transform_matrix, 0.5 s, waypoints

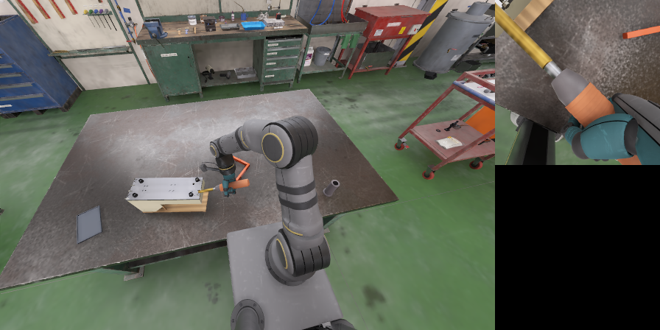R 303 154 935, -88 9 -47, 43 -31 -85, 0, tips 30 55 85, 17 30 60, 5 29 59. Base. Camera 12 145 1549, 58 -12 -81, -20 -98 0
matrix: 0.220 0.426 -0.877 0.303 0.946 -0.311 0.087 0.154 -0.236 -0.849 -0.472 0.935; gripper: 0.000; thumb: 0.030 0.055 0.085; index: 0.017 0.030 0.060; middle: 0.005 0.029 0.059
base: 0.000 0.000 0.000

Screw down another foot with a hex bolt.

matrix: 0.212 0.428 -0.878 0.312 0.948 -0.310 0.078 0.139 -0.239 -0.849 -0.471 0.935; thumb: 0.029 0.058 0.084; index: 0.018 0.039 0.047; middle: 0.005 0.039 0.047
